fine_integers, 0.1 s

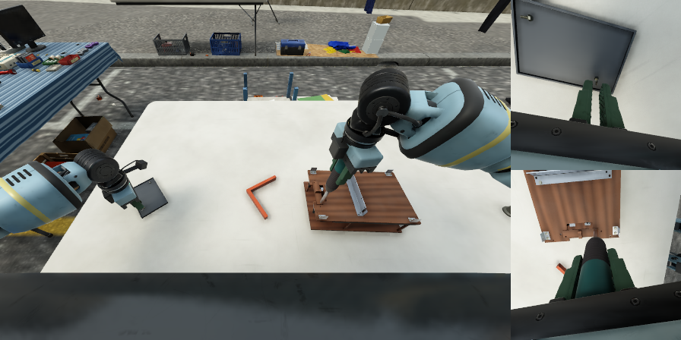R 438 -210 236, 0 -1 -100, -99 -12 0, 33. L 455 403 40, 0 0 -100, -76 -65 0, 11. Base. Camera 158 0 606, 62 0 -78, 0 -100 0
43776,-21017,23626,23445,-20852,124,3258,45534,40298,4020,-28537,13111,33,1133,0,0,0

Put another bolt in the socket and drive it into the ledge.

43780,-21019,23471,23448,-20851,122,0,45540,40285,3981,-28538,13115,42,1192,0,-2,0
